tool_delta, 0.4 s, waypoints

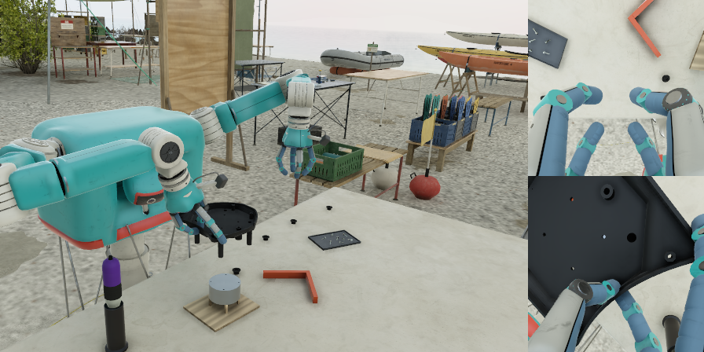R -125 427 899, 29 91 30, -64 42 -64, 0, tips 0 -4 121, 85 0 117, 0 6 122, -85 0 116. L 105 388 1211, 0 100 0, 13 0 -99, 39, tips 0 26 123, 26 0 123, 0 -26 123, -26 0 123. Base. Camera 675, 1 32 95, 100 -5 0

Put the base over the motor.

R490530606500500500500t500528473i494500503m500463462r506500503 L500500500500500500501t500501500i500500500m500500500r500500500 B500500500
